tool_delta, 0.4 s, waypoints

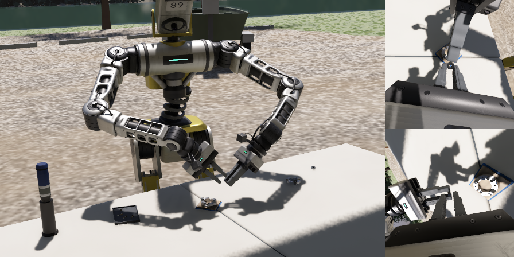R 73 581 1454, 67 71 21, -68 70 -21, 18. L 103 601 1465, -68 71 -21, -29 0 96, 15. Base. Camera 1435, -1 27 96, 100 3 0

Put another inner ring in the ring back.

R499500513500500500500 L500500500500500500493 B500500500
